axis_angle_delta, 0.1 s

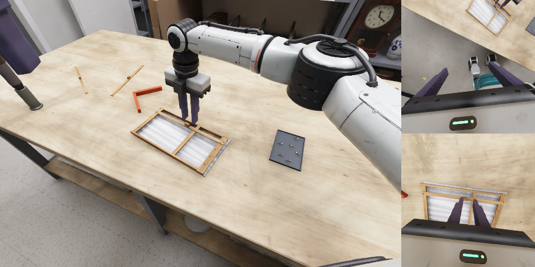R 596 -50 72, 1 -1 -100, -68 -73 0, 30. L 325 186 415, 0 0 -100, 1 -100 0, 128. Base. Camera 148 -13 484, 66 -11 -74, -16 -99 0

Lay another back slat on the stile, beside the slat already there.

right position: -1.8 -3.8 0.5; rotation: 0.14 0.10 -0.98 4.1; gripper: 3.5
left position: 0.0 0.0 0.0
base: 0.0 0.0 0.0
